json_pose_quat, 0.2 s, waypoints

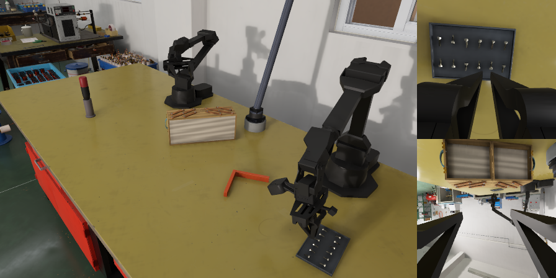R 197 -276 223, 35 88 -32, -93 36 -2, 66. L 425 552 55, -1 20 -98, 99 16 2, 11. Camera 1002 781 664, -58 -64 -50, -74 67 1
{"right": {"position": [0.197, -0.276, 0.223], "rotation": [0.484, -0.463, 0.669, 0.322], "gripper": 0.066}, "left": {"position": [0.425, 0.552, 0.055], "rotation": [0.071, -0.644, -0.758, -0.072], "gripper": 0.011}}

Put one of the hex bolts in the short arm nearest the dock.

{"right": {"rotation": [0.485, -0.462, 0.668, 0.324]}, "left": {"position": [0.429, 0.563, 0.039], "rotation": [0.074, -0.646, -0.756, -0.072]}}
